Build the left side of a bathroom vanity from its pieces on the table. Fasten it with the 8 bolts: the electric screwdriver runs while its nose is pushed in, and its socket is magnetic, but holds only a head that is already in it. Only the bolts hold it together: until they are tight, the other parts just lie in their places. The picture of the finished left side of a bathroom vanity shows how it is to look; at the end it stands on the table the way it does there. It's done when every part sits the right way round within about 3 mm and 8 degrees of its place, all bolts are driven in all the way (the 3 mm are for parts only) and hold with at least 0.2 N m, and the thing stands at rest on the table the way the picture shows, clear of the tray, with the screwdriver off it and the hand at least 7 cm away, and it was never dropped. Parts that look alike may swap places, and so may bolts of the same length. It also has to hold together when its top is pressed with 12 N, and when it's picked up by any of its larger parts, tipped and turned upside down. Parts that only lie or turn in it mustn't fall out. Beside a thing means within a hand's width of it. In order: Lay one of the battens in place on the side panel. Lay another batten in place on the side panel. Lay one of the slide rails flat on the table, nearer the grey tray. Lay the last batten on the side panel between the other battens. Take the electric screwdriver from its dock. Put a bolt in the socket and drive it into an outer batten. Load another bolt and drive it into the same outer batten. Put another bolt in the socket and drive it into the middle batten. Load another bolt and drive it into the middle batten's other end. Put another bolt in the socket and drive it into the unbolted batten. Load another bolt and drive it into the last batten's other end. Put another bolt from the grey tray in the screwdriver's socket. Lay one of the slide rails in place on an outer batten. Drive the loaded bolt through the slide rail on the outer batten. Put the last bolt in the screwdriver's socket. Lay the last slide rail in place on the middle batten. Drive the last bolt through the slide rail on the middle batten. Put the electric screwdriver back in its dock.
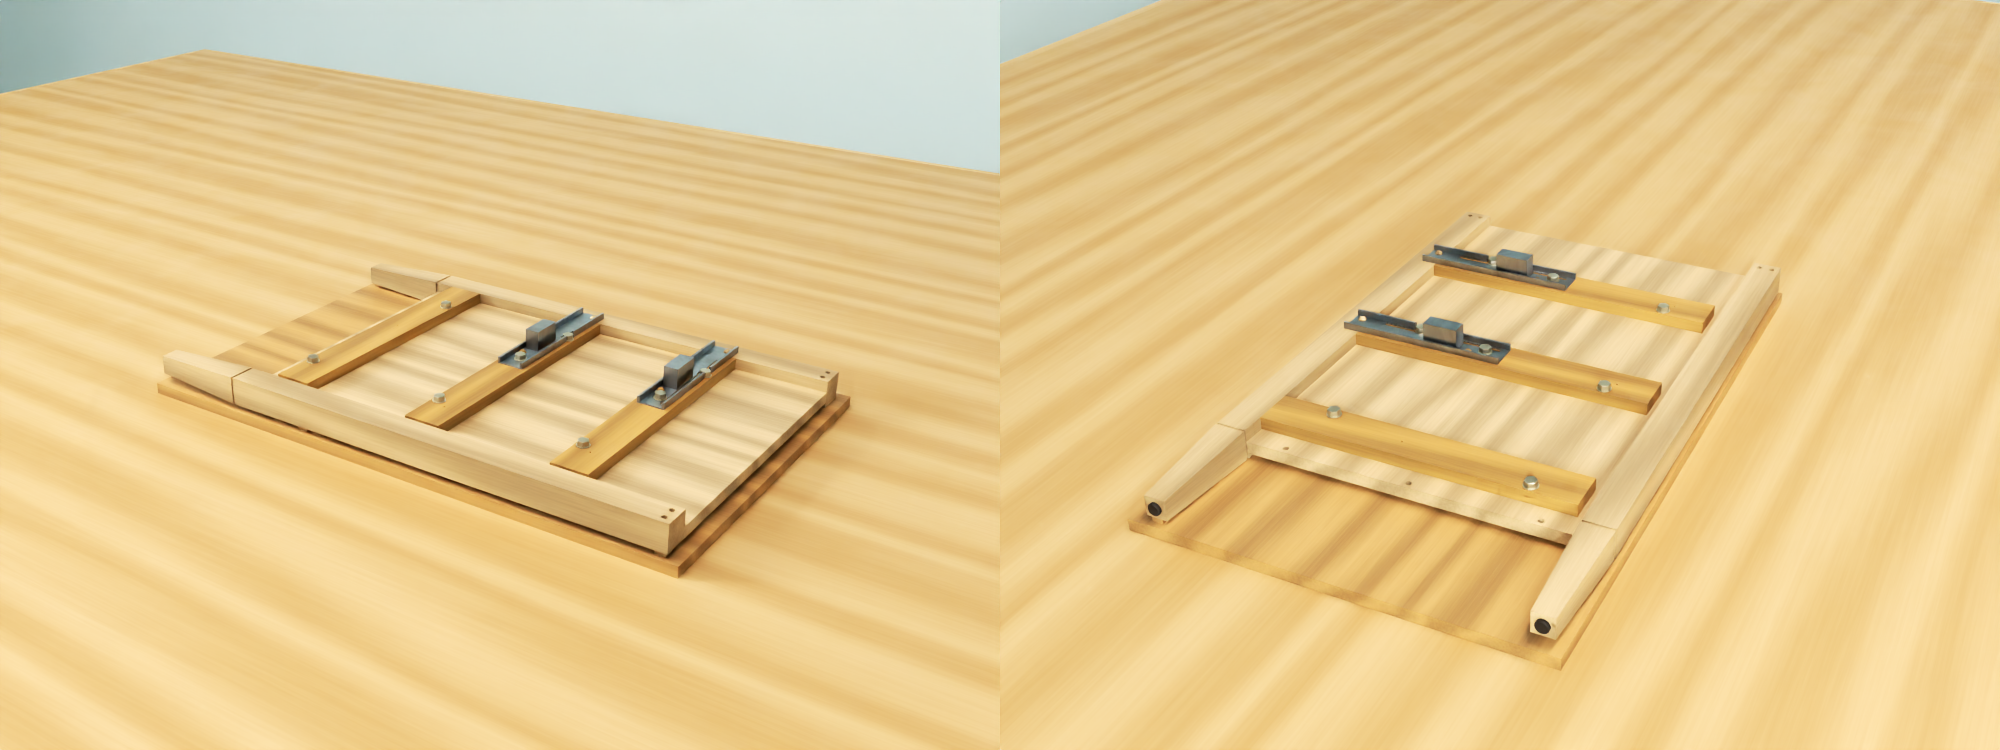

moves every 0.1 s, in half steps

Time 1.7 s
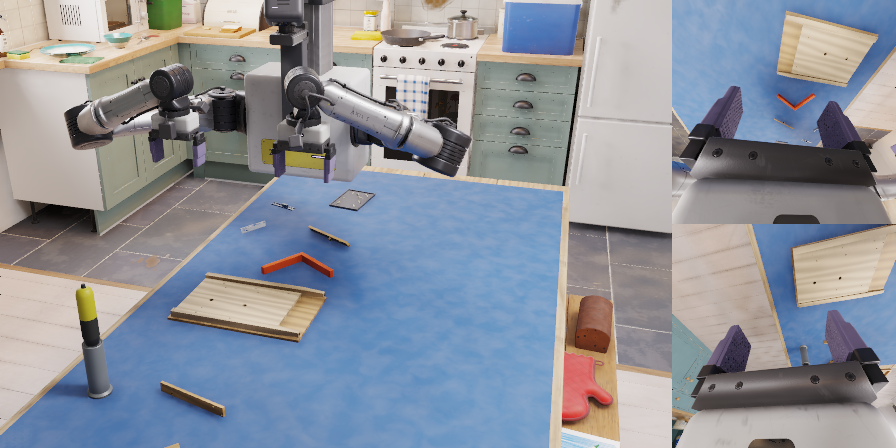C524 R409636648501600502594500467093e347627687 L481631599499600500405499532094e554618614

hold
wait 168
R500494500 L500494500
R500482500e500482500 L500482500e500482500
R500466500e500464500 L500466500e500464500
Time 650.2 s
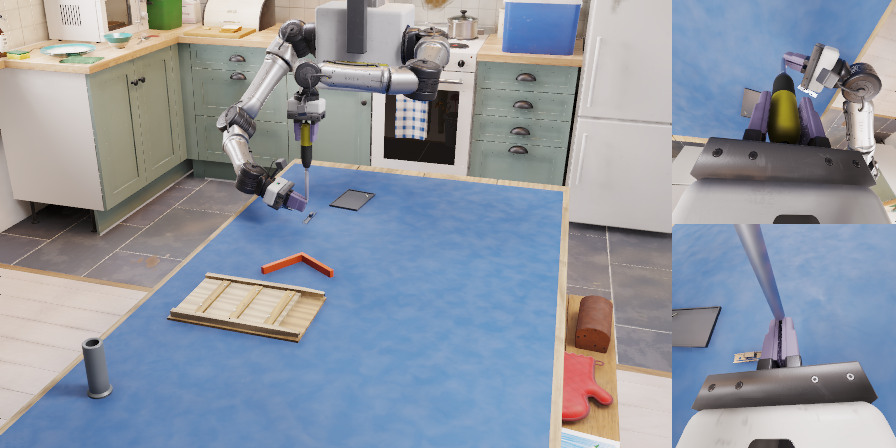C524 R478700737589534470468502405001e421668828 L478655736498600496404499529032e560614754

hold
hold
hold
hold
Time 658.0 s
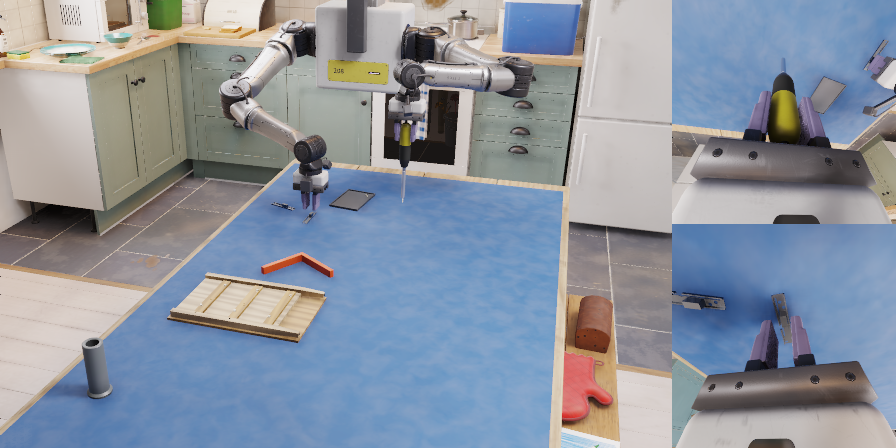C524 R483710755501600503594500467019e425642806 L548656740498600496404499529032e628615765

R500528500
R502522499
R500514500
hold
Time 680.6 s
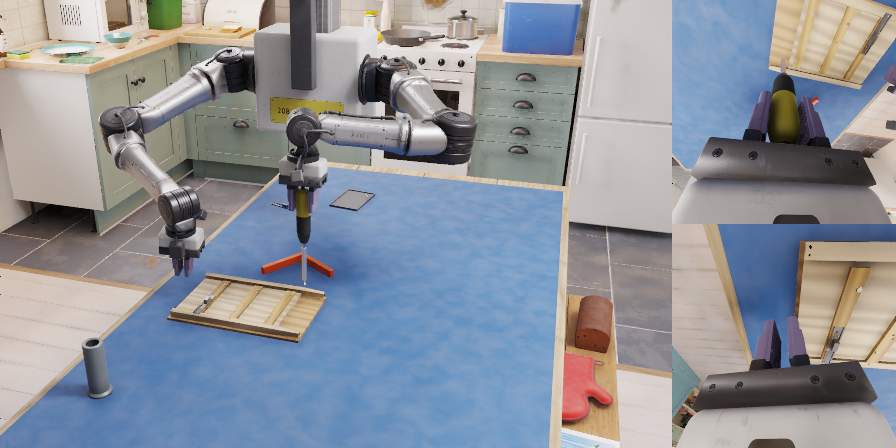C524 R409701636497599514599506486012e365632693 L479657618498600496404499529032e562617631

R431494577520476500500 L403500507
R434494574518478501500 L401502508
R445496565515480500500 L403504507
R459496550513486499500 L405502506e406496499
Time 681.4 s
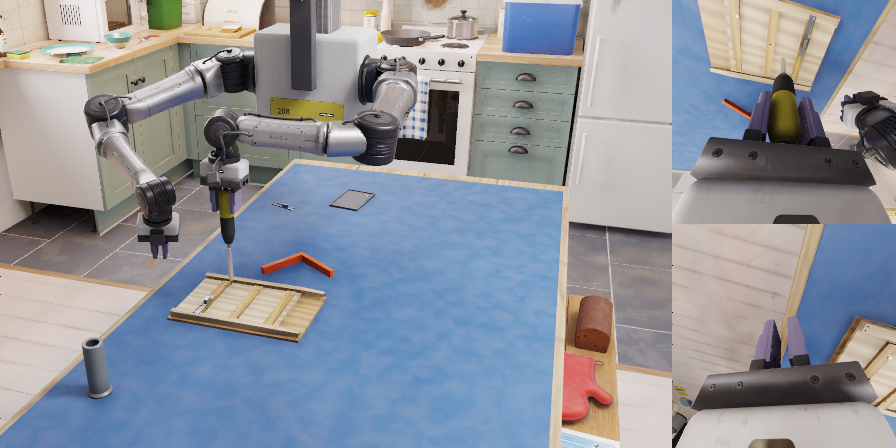C524 R391699657492595529599506509012e352628708 L434659622498600496404499529032e520617631

L424506504
L447510503e446496517
L472516501
L493516499
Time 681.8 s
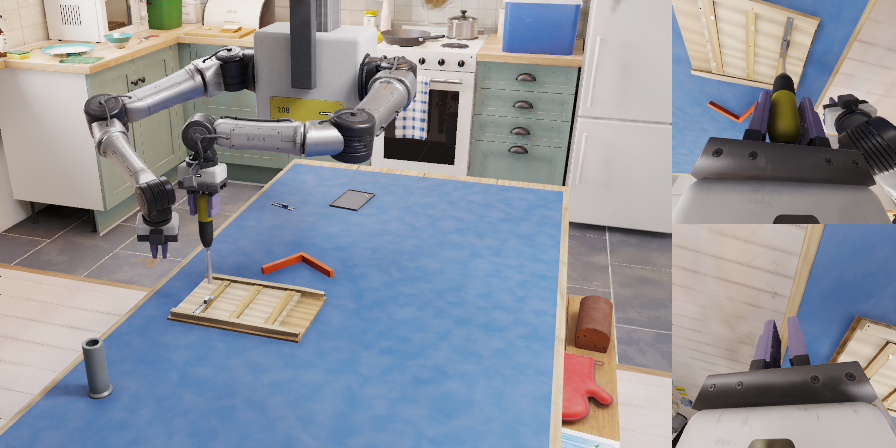C524 R390699657492595530599506508012e352628708 L424662623498600496404499529032e508617634

L500510500
R500500500
hold
hold
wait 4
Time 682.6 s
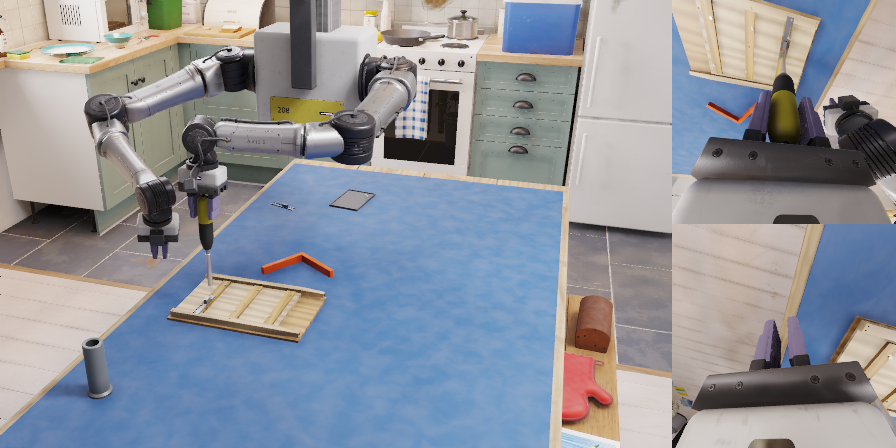C524 R391699657492595529599506508012e352628708 L424663623498600496404499529032e508618634

hold
hold
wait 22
L499500498
L500506496
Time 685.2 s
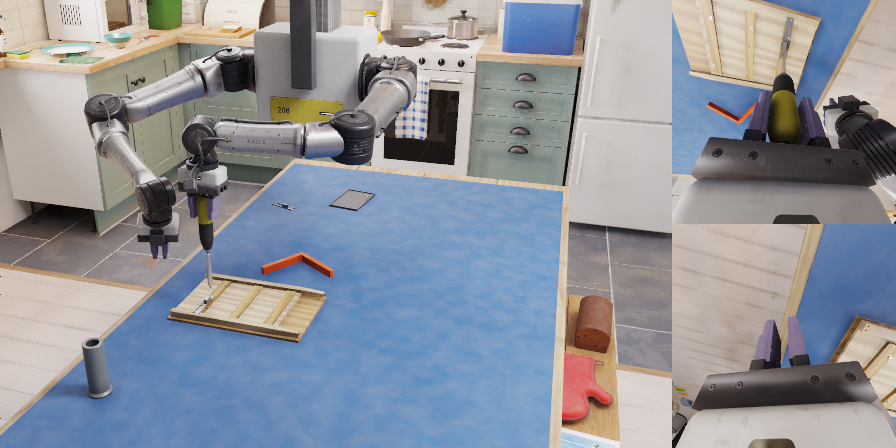C524 R391699657492595529599506508012e352628708 L424663623498600496404499529032e508618635

L500512496
L501514497
L499512498
L499510498
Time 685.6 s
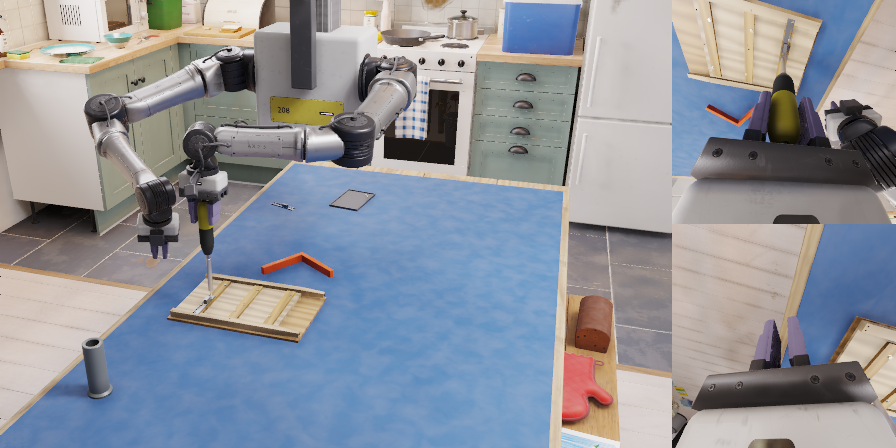C524 R391699657492595529599506508012e352628708 L424666622498600496404499529032e508620635

L500506500
L500504500
L500504500
L500504500
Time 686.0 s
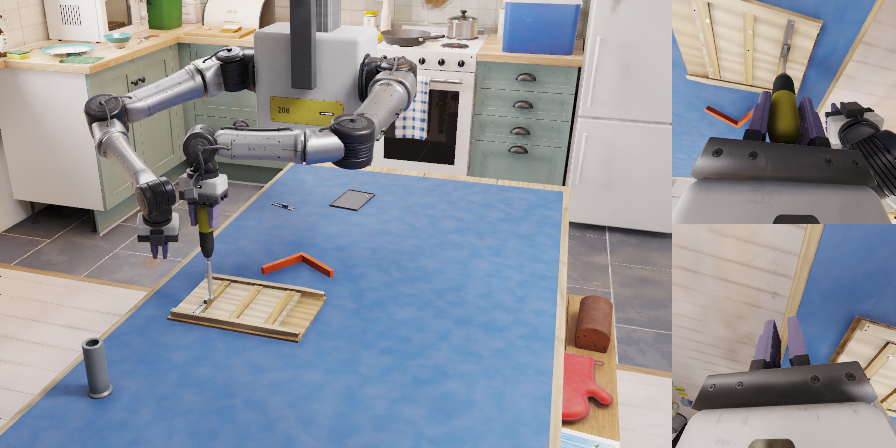C524 R391699657492595529599506508012e352628708 L424668622498600496404499529032e508620635

L500506500
hold
hold
L500504500
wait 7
L500502500
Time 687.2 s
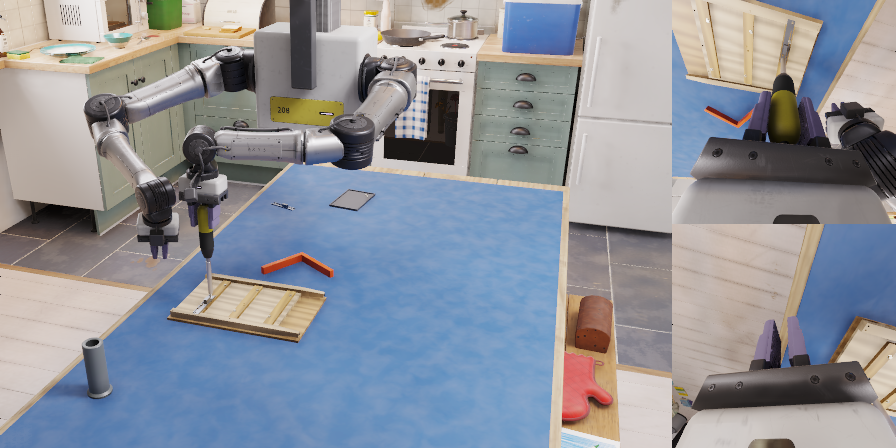C524 R391699657492595529599506508012e352628708 L424668622498600496404499529032e508621635

L500498500
L501494502
hold
hold
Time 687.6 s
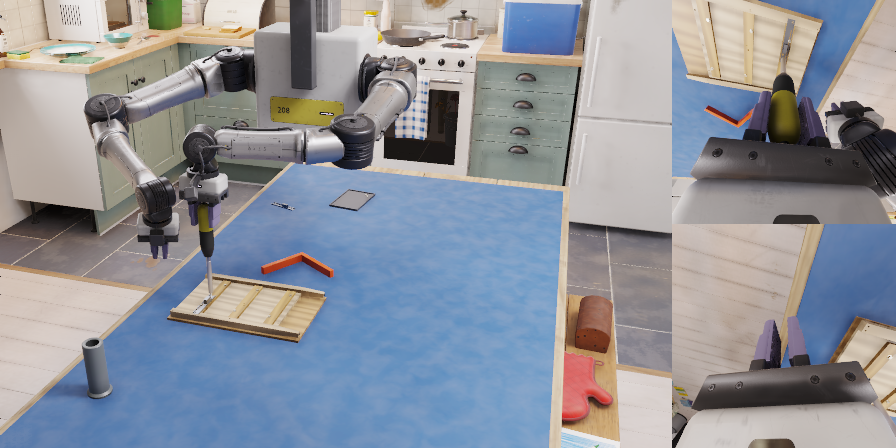C524 R391699657492595529599506508012e352628708 L424667622498600496404499529032e508620635

hold
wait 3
L499500498
L499502498
hold
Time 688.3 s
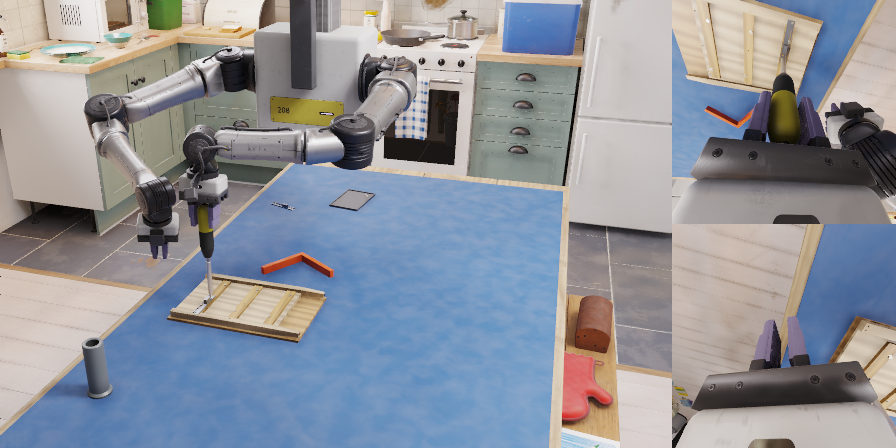C524 R391699657492595529599506508012e352628708 L424668622498600496404499529032e508621635

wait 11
L499498503
hold
hold
L500498500
hold
L500500500
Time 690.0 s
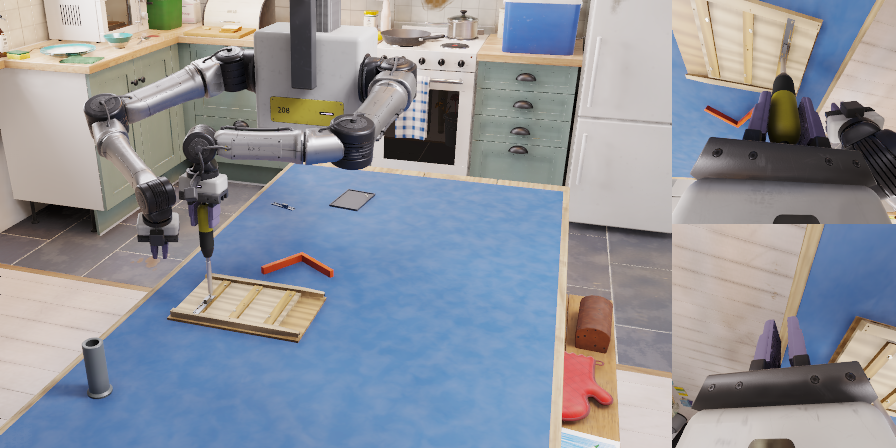C524 R391699657492595529599506508012e352628708 L424668622498600496404499529032e508621635

hold
L501502497
hold
hold
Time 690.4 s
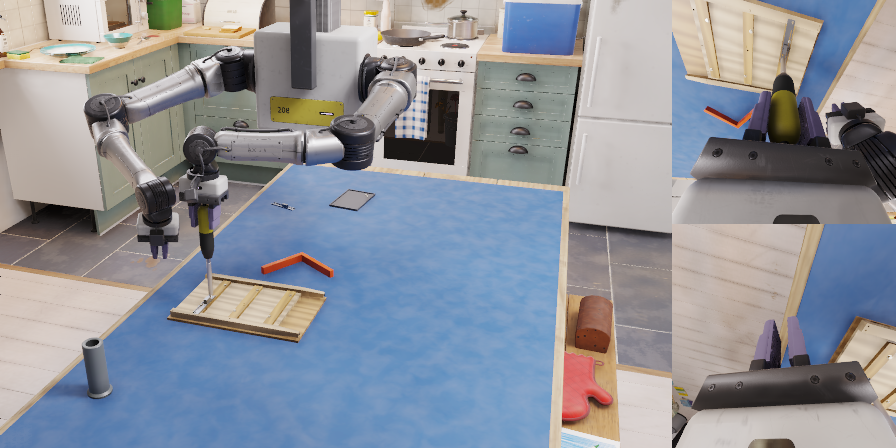C524 R391699657492595529599506508012e352628708 L424668622498600496404499529032e508621635

hold
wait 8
L499500498
L499502498
L500504500
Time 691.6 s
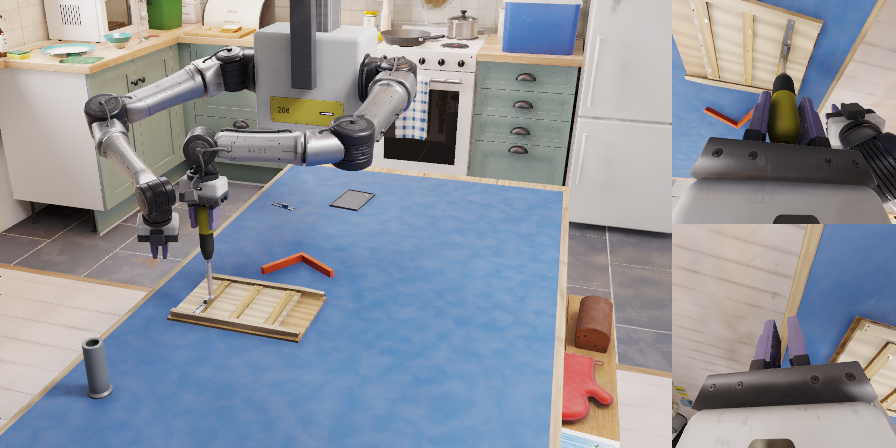C524 R391699657492595529599506508012e352628708 L424669622498600496404499529032e508621635

L500504500
L500502500
hold
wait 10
L501498502
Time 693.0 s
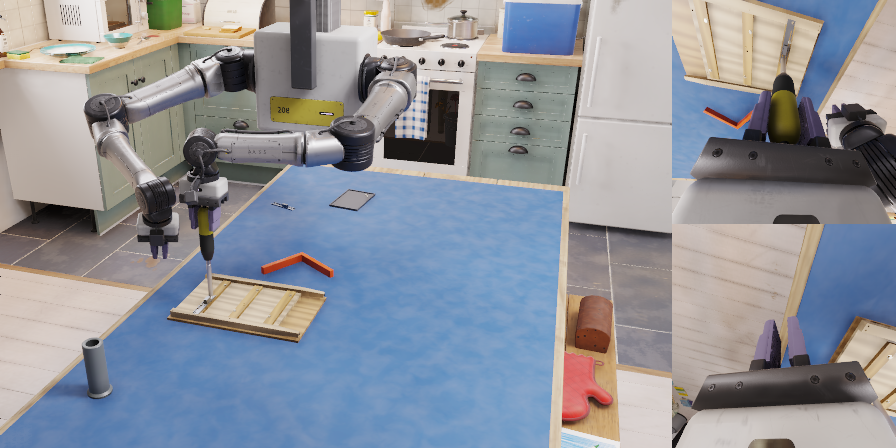C524 R391699657492595529599506508012e352628708 L424669622498600496404499529032e508622635

L499498503
L499498503
hold
L498498496
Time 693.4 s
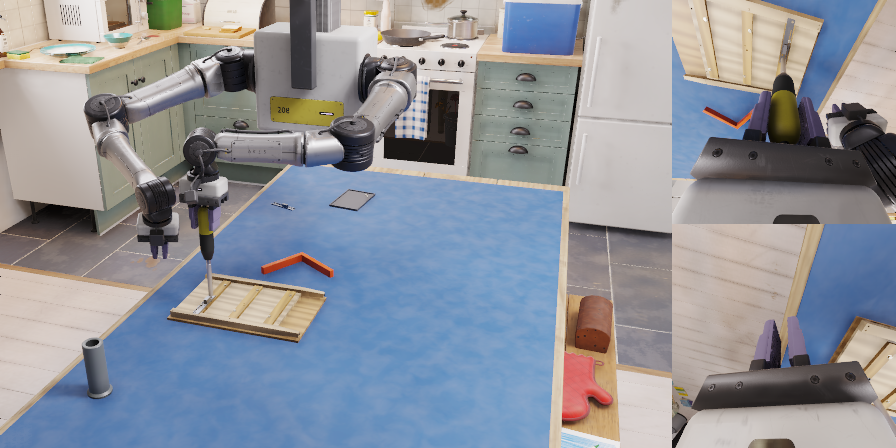C524 R391699657492595529599506508012e352628708 L424669622498600496404499529032e508622635

L499498492
L499498492
L500498496
L503498503
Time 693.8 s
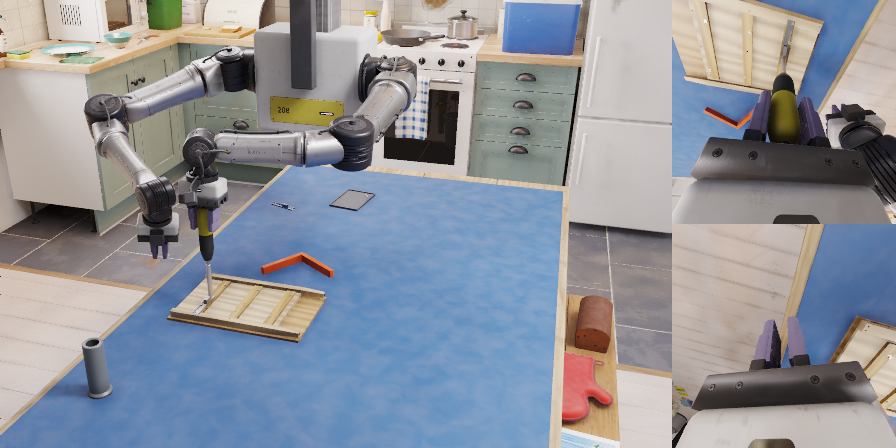C524 R391699657492595529599506508012e352628708 L424669621498600497404499529032e507622635

L503498507
hold
hold
L499498498
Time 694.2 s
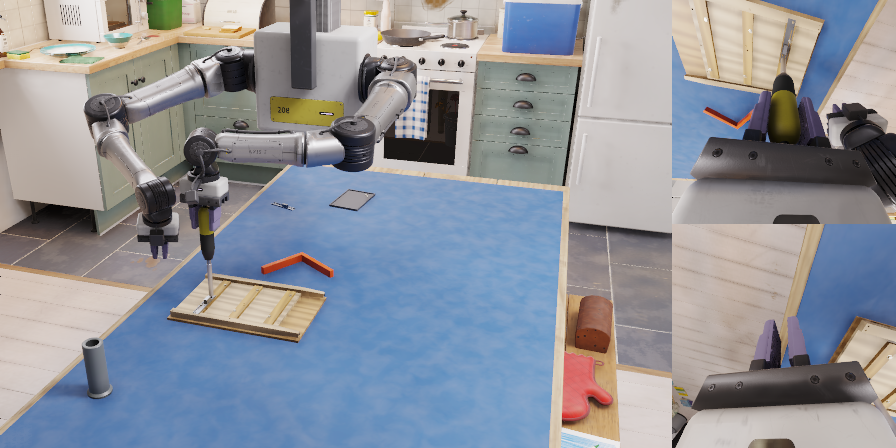C524 R391699657492595529599506508012e352628708 L424669622498600496404499529032e508622635

L498500496
L498504496
L499506498
L502510499
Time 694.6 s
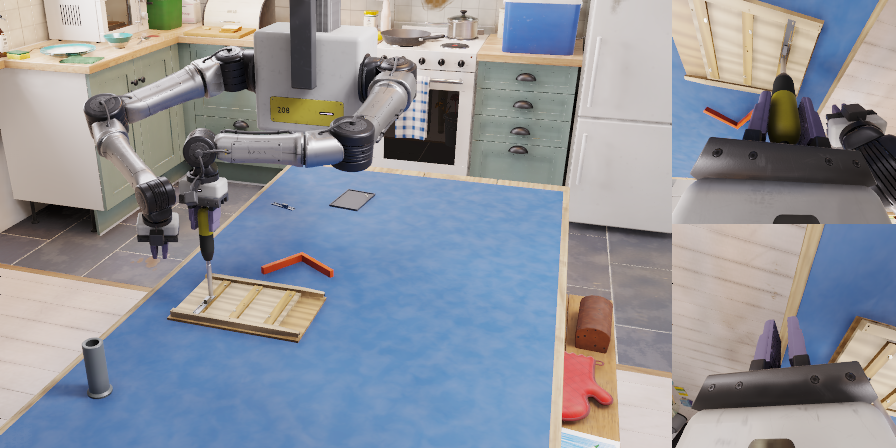C524 R391699657492595529599506508012e352628708 L424670622498600497404499529032e508622635

L502510499
L503510501
L501508502
L499508503
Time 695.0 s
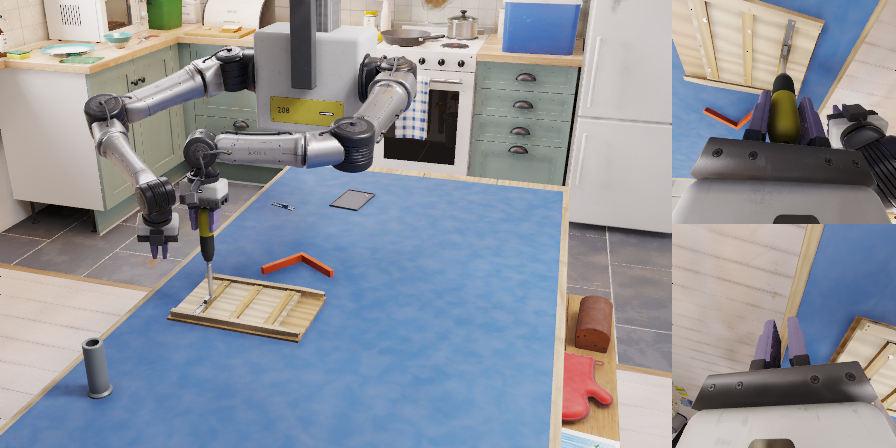C524 R391699657492595529599506508012e352628708 L424670622498600496404499529032e508622635

L498508501
L497508499
L499508498
L502508499
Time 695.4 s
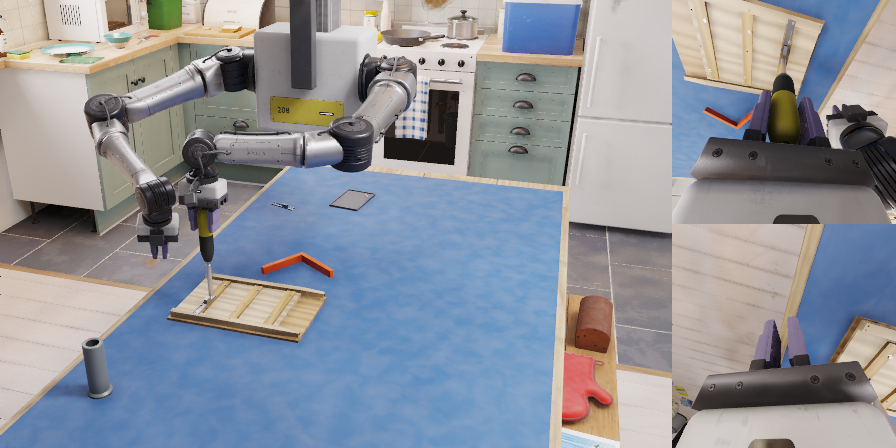C524 R391699657492595529599506508012e352628708 L424670622498600497404500529032e507622635

hold
hold
L501510502
hold
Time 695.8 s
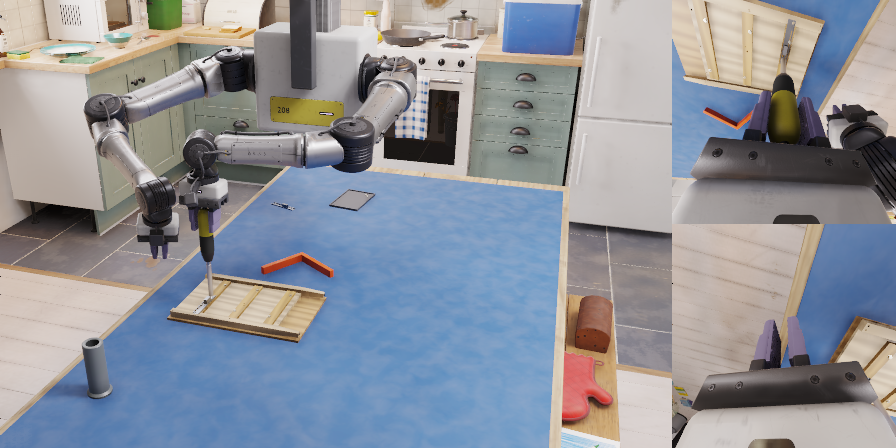C524 R391699657492595529599506508012e352628708 L424670622498600496404499529032e508622635

hold
hold
hold
hold
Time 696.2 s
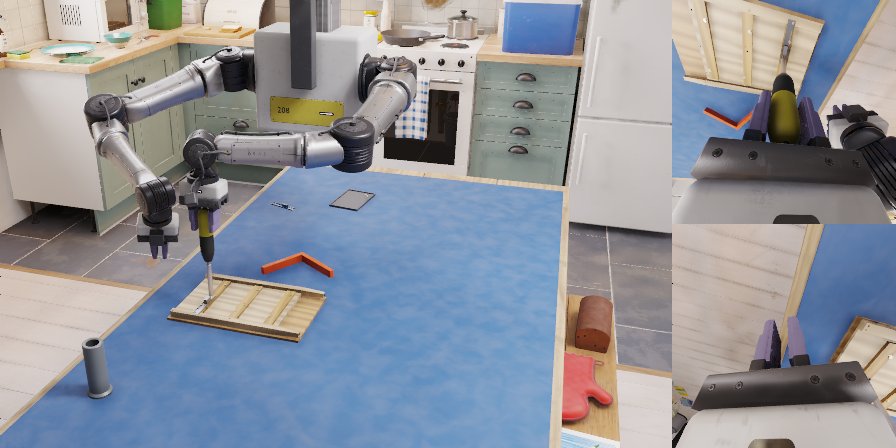C524 R391699657492595529599506508012e352628708 L424670622498600496404499529032e508622635

L500510500
hold
hold
hold
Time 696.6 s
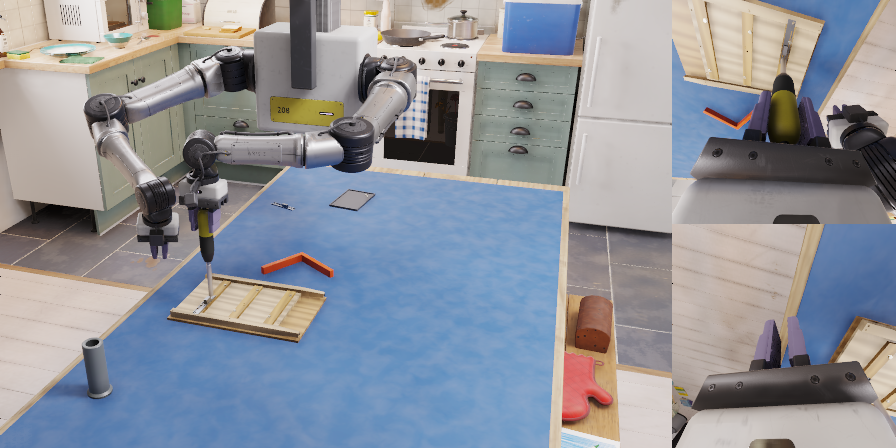C524 R391699657492595529599506508012e352628708 L424670622498600496404499529032e507622635

hold
hold
hold
L500512500
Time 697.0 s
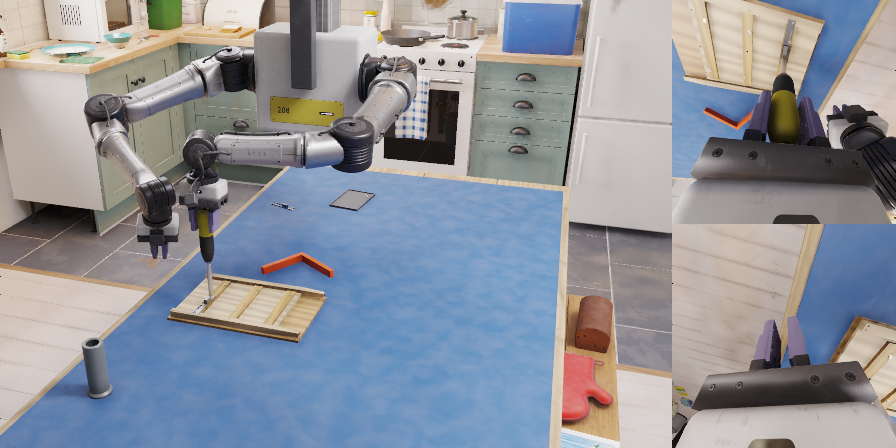C524 R391699657492595529599506508012e352628708 L424670622498600496404499529032e507622635

hold
hold
L501512502
hold
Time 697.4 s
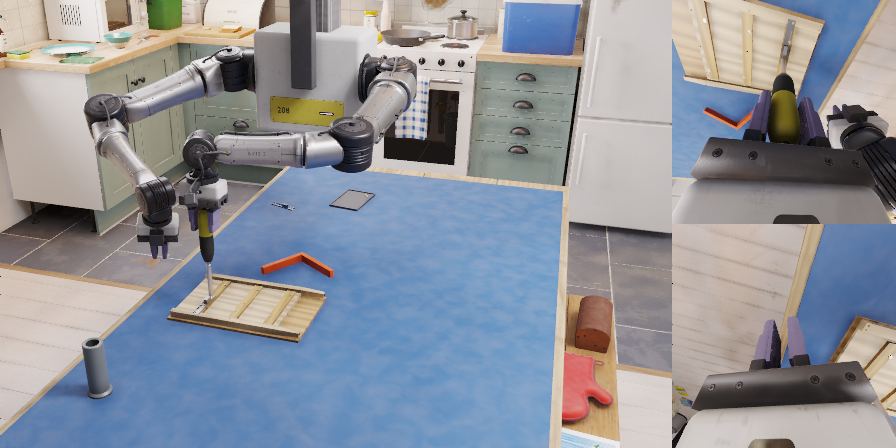C524 R391699657492595529599506508012e352628708 L424670622498600497404499529032e507622635

hold
hold
L500514500
hold
